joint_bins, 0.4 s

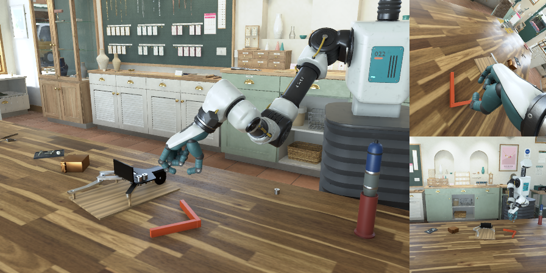R joints 38 24 79 -16 -101 64, 519 -501 136, -1 0 -100, 16 -99 0, 15, tips 17 26 107, 17 68 108, 6 44 74, -10 41 66, -21 39 59. Torso joints 308. Base. Camera 1310 -188 474, -92 -29 -27, -30 95 0

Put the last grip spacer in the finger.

138 100 127 115 143 92 39 128 128 128 128 128 128 128 128 128 128 128 128 128 128 128 128 128 128 128
